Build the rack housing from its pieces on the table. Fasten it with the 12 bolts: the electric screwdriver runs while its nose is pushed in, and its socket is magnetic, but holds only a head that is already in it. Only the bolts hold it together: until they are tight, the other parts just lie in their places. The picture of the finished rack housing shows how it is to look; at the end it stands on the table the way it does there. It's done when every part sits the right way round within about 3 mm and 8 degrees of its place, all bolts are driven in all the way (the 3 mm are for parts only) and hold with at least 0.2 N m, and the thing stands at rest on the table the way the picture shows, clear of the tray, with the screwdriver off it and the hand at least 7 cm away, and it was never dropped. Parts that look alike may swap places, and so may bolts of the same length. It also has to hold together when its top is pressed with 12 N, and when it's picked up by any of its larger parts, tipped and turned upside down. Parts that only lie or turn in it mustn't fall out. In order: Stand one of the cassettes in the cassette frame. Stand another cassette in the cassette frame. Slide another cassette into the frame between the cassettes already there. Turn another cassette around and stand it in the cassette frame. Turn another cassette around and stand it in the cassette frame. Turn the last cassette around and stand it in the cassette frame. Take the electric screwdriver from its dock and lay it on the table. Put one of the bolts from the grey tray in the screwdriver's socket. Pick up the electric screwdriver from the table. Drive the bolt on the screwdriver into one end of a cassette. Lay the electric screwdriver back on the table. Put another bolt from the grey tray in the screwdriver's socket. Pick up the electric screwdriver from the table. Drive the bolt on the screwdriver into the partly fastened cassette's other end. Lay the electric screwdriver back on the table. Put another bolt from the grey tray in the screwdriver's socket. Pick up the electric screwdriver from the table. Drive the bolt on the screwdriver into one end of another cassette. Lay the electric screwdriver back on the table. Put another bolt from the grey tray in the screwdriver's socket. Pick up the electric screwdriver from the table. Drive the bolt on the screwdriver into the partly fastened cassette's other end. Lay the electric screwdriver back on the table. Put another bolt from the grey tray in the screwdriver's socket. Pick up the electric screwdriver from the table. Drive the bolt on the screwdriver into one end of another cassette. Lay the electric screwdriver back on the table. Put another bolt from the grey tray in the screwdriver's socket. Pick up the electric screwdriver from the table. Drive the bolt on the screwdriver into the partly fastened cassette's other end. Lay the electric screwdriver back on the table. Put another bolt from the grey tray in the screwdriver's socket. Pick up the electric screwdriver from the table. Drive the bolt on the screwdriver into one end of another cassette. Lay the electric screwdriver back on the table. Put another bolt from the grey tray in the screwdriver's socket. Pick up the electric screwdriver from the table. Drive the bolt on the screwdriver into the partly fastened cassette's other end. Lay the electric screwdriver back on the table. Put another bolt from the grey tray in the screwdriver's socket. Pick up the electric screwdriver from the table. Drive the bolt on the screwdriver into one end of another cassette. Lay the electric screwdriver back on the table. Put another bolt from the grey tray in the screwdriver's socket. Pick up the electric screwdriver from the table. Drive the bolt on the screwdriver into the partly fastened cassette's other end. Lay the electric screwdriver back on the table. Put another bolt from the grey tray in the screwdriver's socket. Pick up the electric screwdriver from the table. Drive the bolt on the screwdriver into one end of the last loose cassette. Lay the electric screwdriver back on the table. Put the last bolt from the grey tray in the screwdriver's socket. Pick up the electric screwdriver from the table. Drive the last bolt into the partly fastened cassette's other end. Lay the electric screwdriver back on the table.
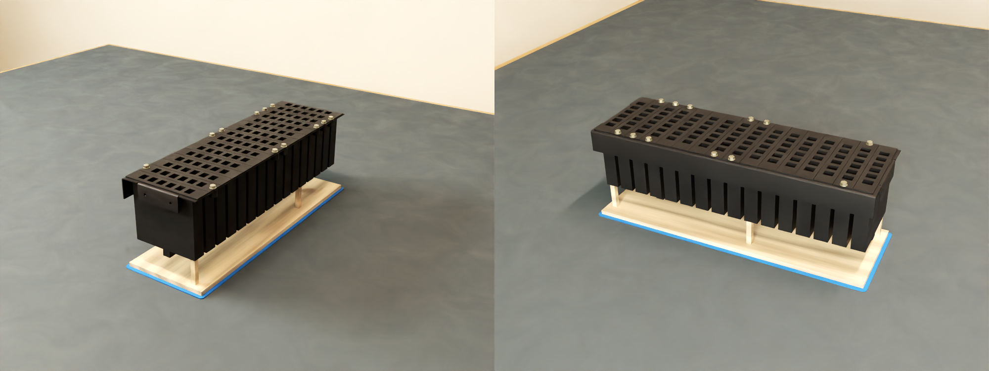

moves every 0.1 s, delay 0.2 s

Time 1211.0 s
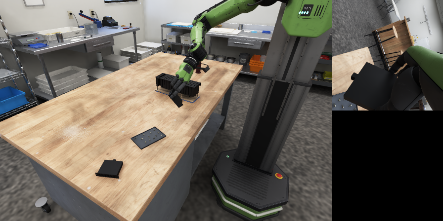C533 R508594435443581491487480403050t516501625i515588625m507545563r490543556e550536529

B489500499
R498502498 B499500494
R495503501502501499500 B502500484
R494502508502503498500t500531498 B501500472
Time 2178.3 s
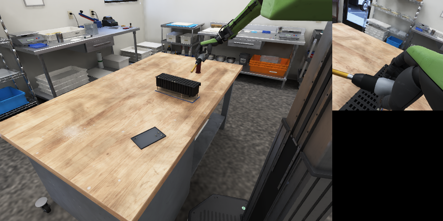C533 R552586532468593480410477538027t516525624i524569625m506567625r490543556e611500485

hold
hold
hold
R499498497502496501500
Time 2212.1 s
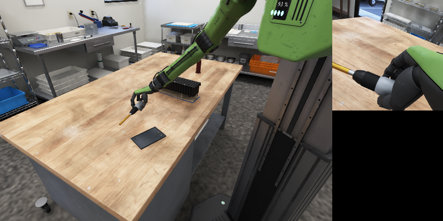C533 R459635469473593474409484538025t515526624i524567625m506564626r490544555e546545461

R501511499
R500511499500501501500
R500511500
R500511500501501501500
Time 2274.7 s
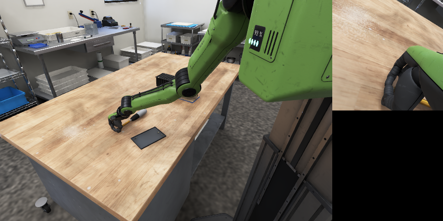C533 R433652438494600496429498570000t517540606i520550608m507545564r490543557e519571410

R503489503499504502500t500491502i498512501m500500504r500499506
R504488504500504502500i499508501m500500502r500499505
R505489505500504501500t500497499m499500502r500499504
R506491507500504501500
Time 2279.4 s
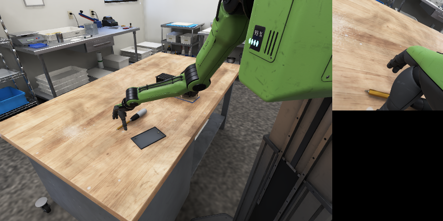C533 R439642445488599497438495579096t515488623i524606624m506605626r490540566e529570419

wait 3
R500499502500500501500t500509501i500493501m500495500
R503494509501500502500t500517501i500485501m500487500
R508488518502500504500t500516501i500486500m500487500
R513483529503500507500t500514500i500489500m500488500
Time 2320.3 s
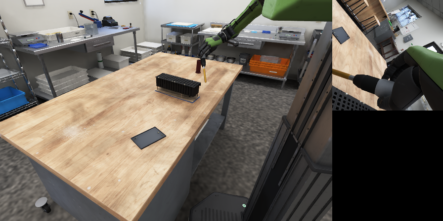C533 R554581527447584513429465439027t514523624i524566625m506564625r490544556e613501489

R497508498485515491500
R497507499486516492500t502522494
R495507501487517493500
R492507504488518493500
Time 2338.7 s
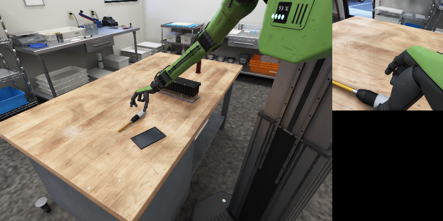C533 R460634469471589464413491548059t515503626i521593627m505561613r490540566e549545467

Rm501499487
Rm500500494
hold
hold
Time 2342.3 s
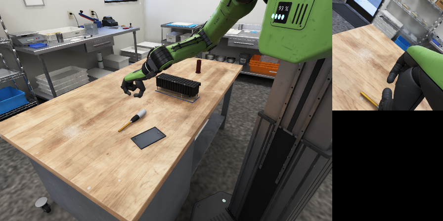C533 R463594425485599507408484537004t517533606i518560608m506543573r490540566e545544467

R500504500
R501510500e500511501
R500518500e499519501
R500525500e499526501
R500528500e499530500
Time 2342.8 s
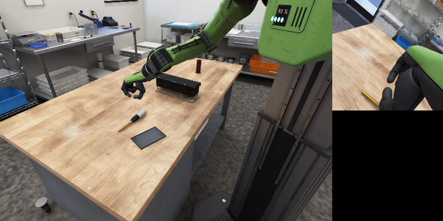C533 R463597425486599507408484537003t517534606i518561608m506543574r490540566e545546467

R501530499e499532501
R501530499e498533502
R500528499e497533504
R500524499e496530505
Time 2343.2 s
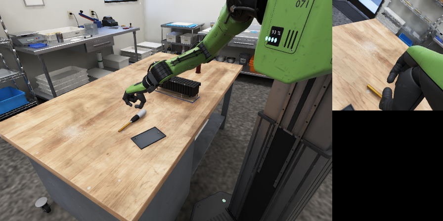C533 R463609425487599506408485537003t517534606i518561608m506543574r490540566e546557466

R501518499e495524506
R501510500e495516506
hold
hold
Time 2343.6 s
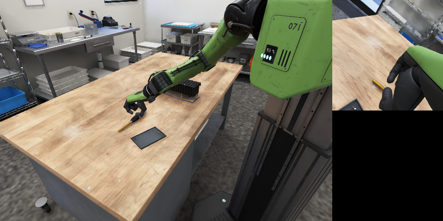C533 R463619425486599506408485537003t517534606i518561608m506543574r490540566e546567466

hold
hold
hold
R500502500
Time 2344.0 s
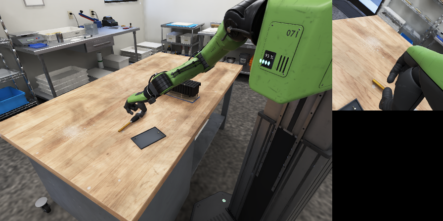C533 R463619425485599507408484537003t517534606i518561608m506543574r490540566e545569467

R500506500e500506500
R500513500e499514500
R500520499e500521500
R500525499e500527500
R501529499e500530500
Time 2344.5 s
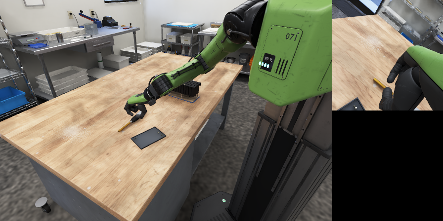C533 R463622425485599507408484537003t517534606i518561608m506543574r490540566e545572467

R501531500e499532501
R500531500e498533503
R500528499e497532504
R501523499e496528505
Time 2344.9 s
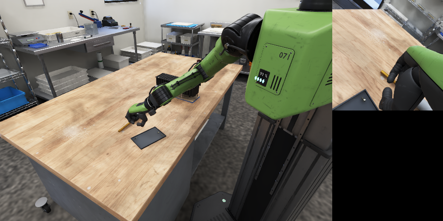C533 R463634425487599506408485537003t517534606i518561608m506543574r490540566e546583466

R501515499e495521506
R501507500e496513506
hold
R500500500
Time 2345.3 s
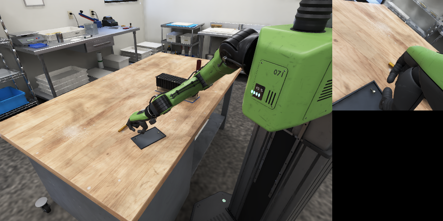C533 R463644425486599506408485537003t517534606i518561608m506543574r490540566e546593466

hold
hold
hold
hold
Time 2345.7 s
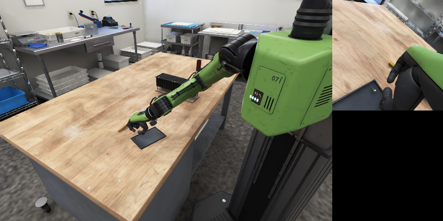C533 R463644425485599507408484537003t517534606i518561608m506543574r490540566e545594467

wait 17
R500501499500501500500
R499504498499502499500
R498506497499504498500
R498508495498505497500
R498509494498504497500
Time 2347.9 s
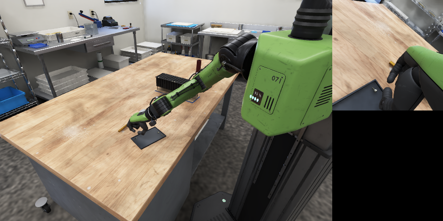C533 R462645425486599506409485538003t517534606i518561608m506543574r490540566e545596466

R498510494499500498500
R499510496499497499500
R499509498500496500500
R499507500500496500500
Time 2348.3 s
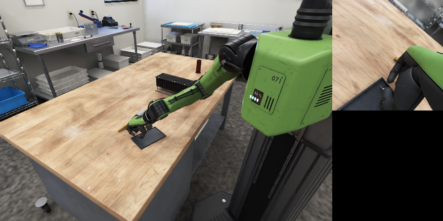C533 R462649423490599505410489543003t517534606i518561608m506543574r490540566e546603459

R499505500500497500500
R500504500500498500500
hold
hold
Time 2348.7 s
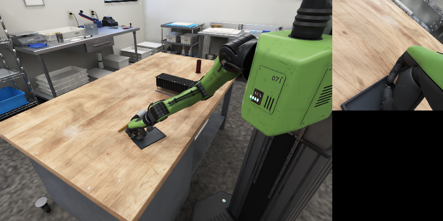C533 R461652422490599504408489538003t517534606i518560607m506543574r490540566e547603459

Ri500501501
Rt501499501
Rt500502501i500498501
Rt500504501i500496501
Ri500495500
Ri500495500
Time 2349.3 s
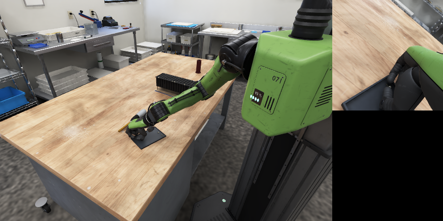C533 R461652422490599504408489537001t517535606i518559608m506543574r490540566e547603459

Rt500501500i500495500
hold
Rt500498500i500499499
Rt501501499i501497498m500500498r500500498
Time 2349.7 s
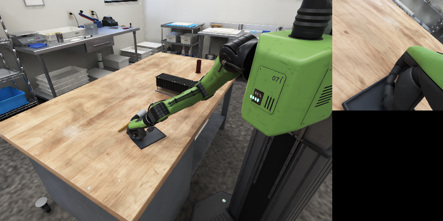C533 R461652422490599504408489537000t517539606i519553608m506543574r490540566e547603459

Rt501502499i501496498m500500497r500500497
Rm500500497r500500497
R500500501500501500500m500500497r500500497
R500498500500502500500m500500497r500500497
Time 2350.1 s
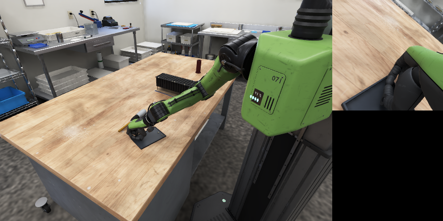C533 R461652422490599504408489537000t518539605i520552607m506543572r490540564e547603459

R501495500500503500500t500503499m500500497r500500497
R501491500500504500500m500500497r500500497
R501490501500505500500m500500497
R502490503500506500500r500501498
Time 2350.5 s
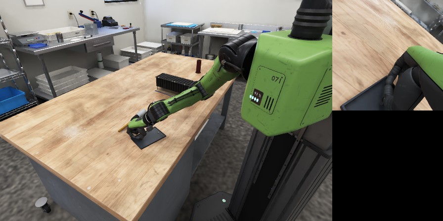C533 R461651422490599504409489540000t518539606i520552607m506543568r490541560e546603459

R502491505500507500500m500501498
R502493507500508500500
R502494507500507500500r500501499
R502495506500506500500
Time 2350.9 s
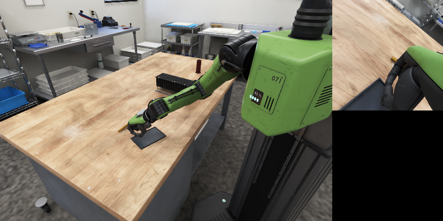C533 R462647424490599505413489549000t518539606i520552607m506544565r490541558e545602460

R502496504500505500500
R501497503500503500500
hold
R501500501500501500500
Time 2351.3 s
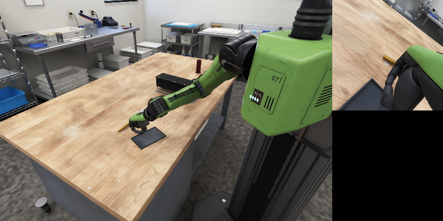C533 R463645426490599506418489556000t518539606i520552607m506544565r490542557e544601461

hold
hold
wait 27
R500496500
R500489500e500489500
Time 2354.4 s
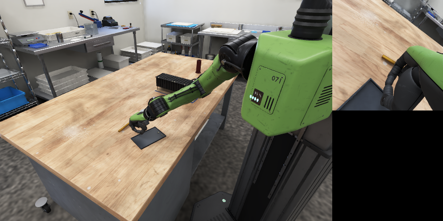C533 R463645427490599506418489557000t518539606i520552607m506544564r490542557e544601461

R500481500e500480500
R500475500e501473500
R500472500e500471500
R500471500e501469500
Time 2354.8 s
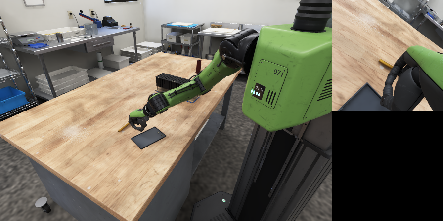C533 R463639427490599506418488557000t518539606i520552607m506544564r490542557e544597461

R500473501e501470499
R500478501e502473498
R500486500e502481497
hold
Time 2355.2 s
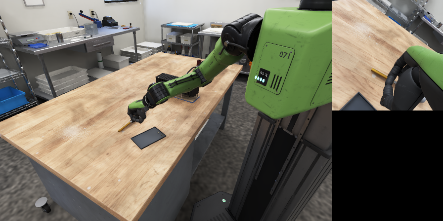C533 R463627427489599507419487557000t518539606i520552607m506544564r490542557e543586462

R499499500
hold
hold
hold
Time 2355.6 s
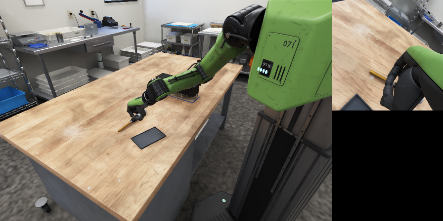C533 R463625427490599506418489557000t518539606i520552607m506544564r490542557e544581461

hold
R501498500
R500493500e500492500
R500485500e501484500
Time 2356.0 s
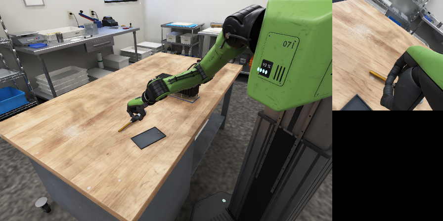C533 R463624427490599506418488557000t518539606i520552607m506544564r490542557e544581461

R500478500e500477500
R501474500e500473500
R500471500e500470500
R500471500e501470499
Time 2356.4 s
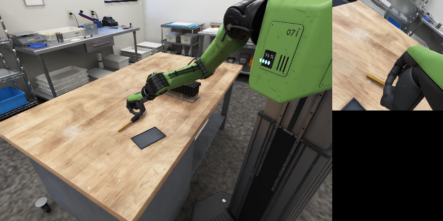C533 R463617427490599506418488557000t518539606i520552607m506544564r490542557e544575461

R500475500e501471499
R500481500e502476498
R500489501e502484498
hold
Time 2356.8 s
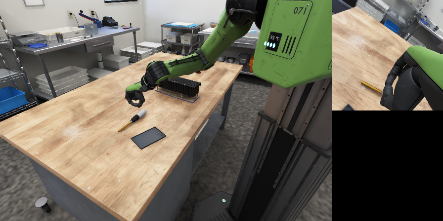C533 R463606427489599506419488557000t518539606i520552607m506544564r490542557e543564461

hold
R500501499
hold
R500499499
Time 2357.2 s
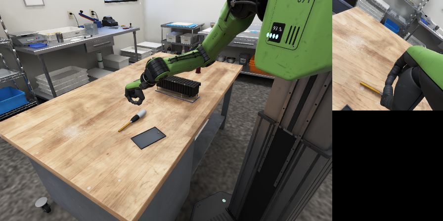C533 R463604427490599506418489557000t518539606i520552607m506544564r490542557e544560461

B500500503
R498499495500498500500 B500500514
R493498487499496499500 B500500532
R489498478499494499500 B500500546
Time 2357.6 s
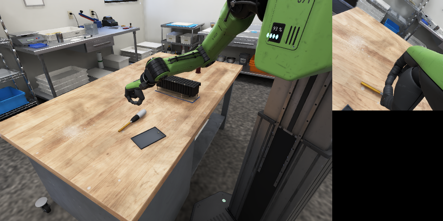C533 R463604426490599506418489556000t518539606i520552607m506544564r490542557e544560461

R489497476499494499500 B500500549
R495498485499496499500 B500500540
R502500502500501500500 B500500522
R507502519501505501500
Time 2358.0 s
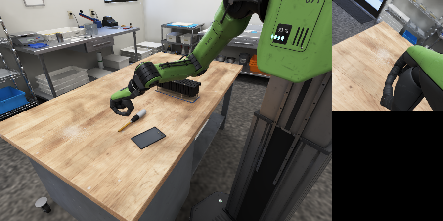C533 R453603400491600502408491538000t518539606i520552607m506544564r490542557e532566448

R508502526501506502500
R506502520501505502500
R503501509
R501500502
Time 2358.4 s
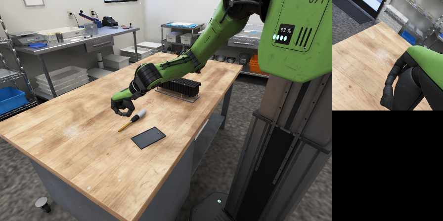C533 R455604404489599504410489541000t518539606i520552607m506544564r490542557e530562450

hold
hold
hold
hold
